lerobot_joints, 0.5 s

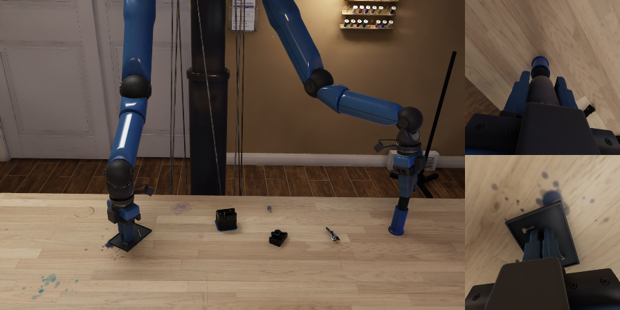R joints 1 27 44 0 -71 40, 564 -226 15, 0 1 -100, -66 -75 -1, 7. L joints 44 33 59 0 -80 0, 509 626 159, 15 15 -98, 69 -72 0, 38. Torso joints 781. Base. Camera 1616 54 877, -88 3 -48, 2 100 3
{"right_j1.pos": 1.3, "right_j2.pos": 26.6, "right_j3.pos": 44.1, "right_j4.pos": 0.1, "right_j5.pos": -70.6, "right_j6.pos": 39.7, "right_grip.pos": 8, "left_j1.pos": 43.5, "left_j2.pos": 32.9, "left_j3.pos": 59.5, "left_j4.pos": -0.2, "left_j5.pos": -80.5, "left_j6.pos": 0.3, "left_grip.pos": 40, "t1.pos": 781.4, "forward.pos": 0.0, "left.pos": 0.0, "turn_left.pos": 0.0}

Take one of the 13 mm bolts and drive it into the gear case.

{"right_j1.pos": 1.4, "right_j2.pos": 26.6, "right_j3.pos": 44.2, "right_j4.pos": 0.1, "right_j5.pos": -70.6, "right_j6.pos": 39.6, "right_grip.pos": 0, "left_j1.pos": 43.5, "left_j2.pos": 32.7, "left_j3.pos": 60.8, "left_j4.pos": -0.3, "left_j5.pos": -81.6, "left_j6.pos": 0.4, "left_grip.pos": 0, "t1.pos": 781.2, "forward.pos": 0.0, "left.pos": 0.0, "turn_left.pos": 0.0}
